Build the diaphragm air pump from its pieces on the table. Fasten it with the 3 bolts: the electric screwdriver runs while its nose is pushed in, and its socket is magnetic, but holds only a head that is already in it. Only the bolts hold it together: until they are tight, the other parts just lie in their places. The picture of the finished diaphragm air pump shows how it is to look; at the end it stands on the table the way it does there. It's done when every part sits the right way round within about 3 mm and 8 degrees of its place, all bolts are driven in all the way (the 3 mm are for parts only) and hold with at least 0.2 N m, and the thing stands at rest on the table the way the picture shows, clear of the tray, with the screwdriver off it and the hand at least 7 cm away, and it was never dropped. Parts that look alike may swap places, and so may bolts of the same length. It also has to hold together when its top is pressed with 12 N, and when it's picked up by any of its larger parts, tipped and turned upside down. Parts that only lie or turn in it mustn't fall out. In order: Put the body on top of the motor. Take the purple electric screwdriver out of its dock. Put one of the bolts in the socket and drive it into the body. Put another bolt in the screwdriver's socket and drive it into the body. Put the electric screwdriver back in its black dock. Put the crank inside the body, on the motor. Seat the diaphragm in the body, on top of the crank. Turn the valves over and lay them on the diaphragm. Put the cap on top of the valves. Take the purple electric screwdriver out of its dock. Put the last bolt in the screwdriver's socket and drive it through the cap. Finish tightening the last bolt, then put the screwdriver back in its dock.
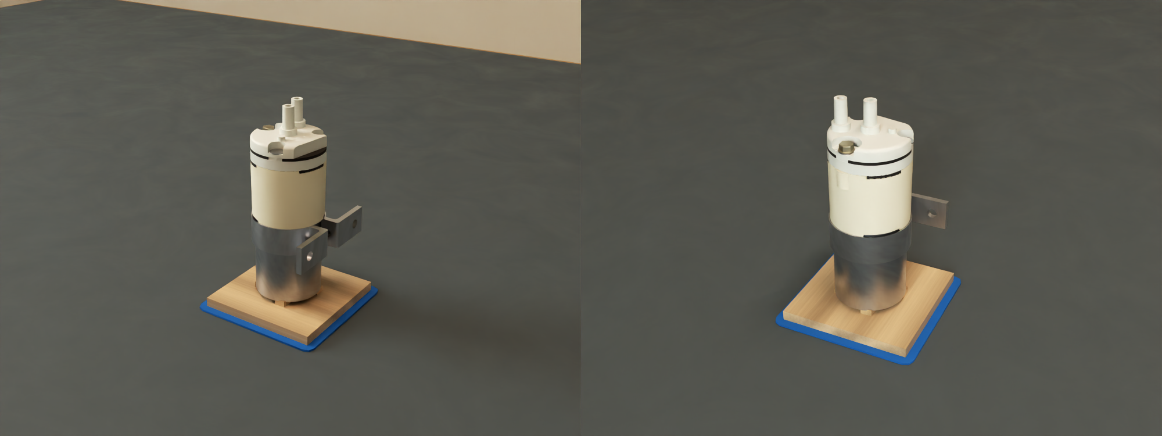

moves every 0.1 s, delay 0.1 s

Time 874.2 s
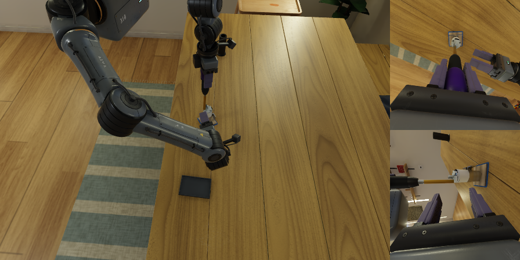C554 R510702406489531594530592473060e454624353 L510671425500600499522499402035e529592494

L500497500
L500502500
L500508500
L500503500
L500497500
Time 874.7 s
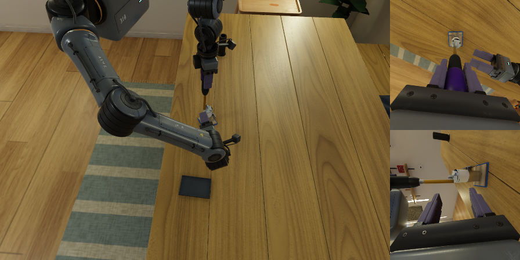C554 R510703406489531594530592473060e454624353 L510671424500600499523499403034e529592494

L500502500
L500508500
L500503500
L500497500
L500502500
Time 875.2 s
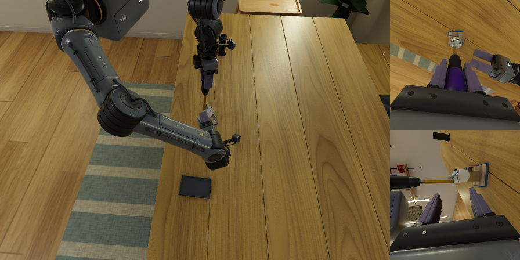C554 R510703406489531594530592473060e454624353 L510671424500600499523500403034e529592493

L500508500
L500503500
L500497500
L500502500
L500508500
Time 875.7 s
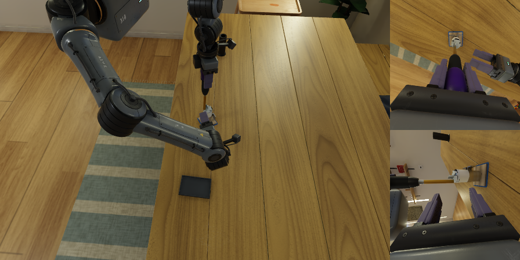C554 R510703406489531594530592473060e454624353 L510670424500600499522499403034e529591493

L500503500
L500497500
L500502500
L500508500
L500503500
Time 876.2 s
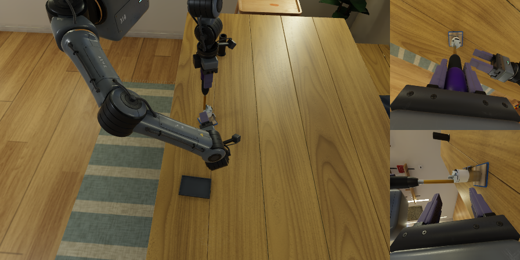C554 R510703406489531595530592473060e454624353 L510671424500600499522499402035e529592493

L500497500
L500502500
L500508500
L500503500
L500497500
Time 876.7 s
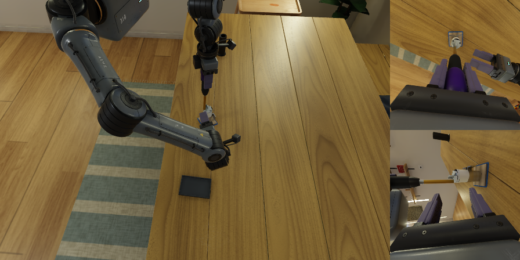C554 R510703406489531594530592473060e454624353 L510671424500600499523499403034e529592493

L500502500
L500508500
L500503500
L500497500
L500502500
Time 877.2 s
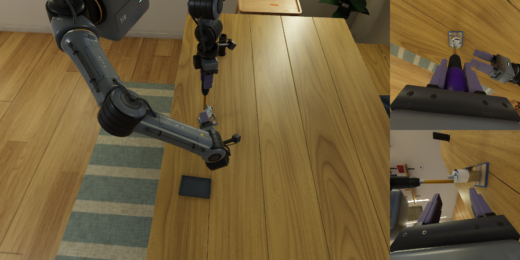C554 R510703406489531594530592473060e454624353 L510671424500600499523500403034e529592493

L500508500
L500503500
L500497500
L500502500
L500508500
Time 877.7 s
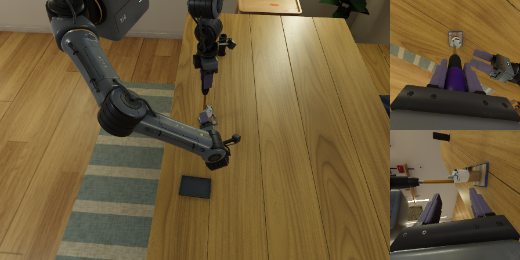C554 R510703406489531594530592473060e454624353 L510670424500600499522499403034e529591493

L500503500
L500497500
L500502500
L500508500
L500502500
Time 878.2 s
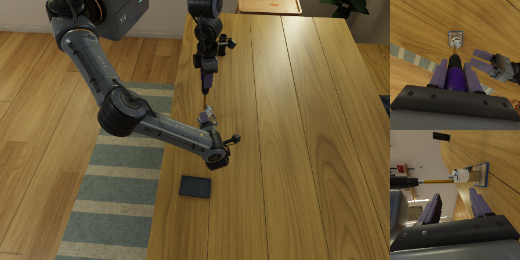C554 R510703406489531595530592473060e454624353 L510671424500600499522499402035e529592493

L500497500
L500502500
L500508500
L500503500
L500497500
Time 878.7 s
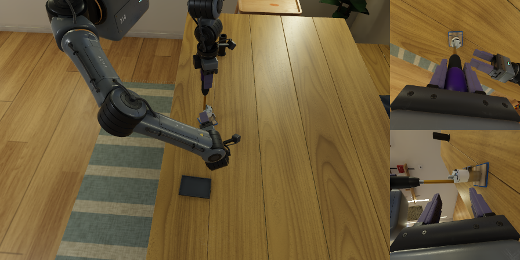C554 R510703406489531594530592473060e454624353 L510671424500600499523499403034e529592493

L500502500
L500508500
L500503500
L500497500
L500502500
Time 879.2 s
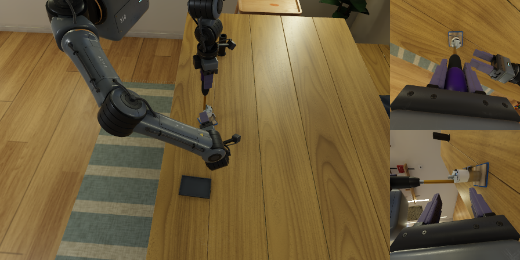C554 R510703406489531594530592473060e454624353 L510671424500600499523500403034e529592493

L500508500
L500502500
L500497500
L500502500
L500508500
